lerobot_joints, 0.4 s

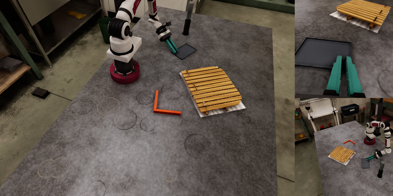R joints -86 62 102 -83 77 -38, 213 297 17, 77 -36 -53, -42 -91 0, 10. Camera 403 -648 745, -23 56 -79, 93 38 0
{"j1.pos": -86.0, "j2.pos": 61.7, "j3.pos": 102.1, "j4.pos": -82.9, "j5.pos": 76.7, "j6.pos": -38.4, "grip.pos": 13}

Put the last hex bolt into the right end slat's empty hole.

{"j1.pos": -86.0, "j2.pos": 61.9, "j3.pos": 102.0, "j4.pos": -82.9, "j5.pos": 76.6, "j6.pos": -38.3, "grip.pos": 9}
